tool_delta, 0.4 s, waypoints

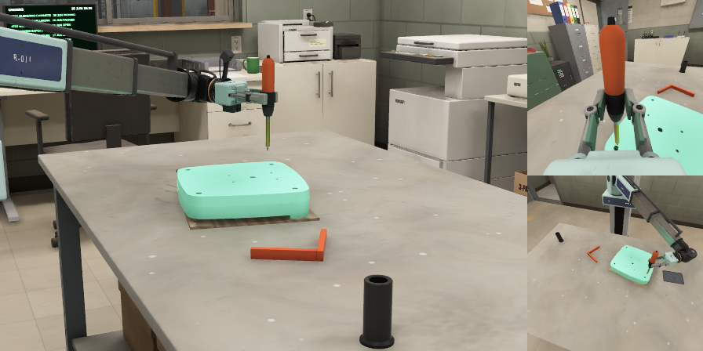R 5 246 1821, 79 4 -61, -61 2 -79, 30. Base. Camera 473, 0 23 97, 100 1 0

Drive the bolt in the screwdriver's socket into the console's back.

R483494506501504499490
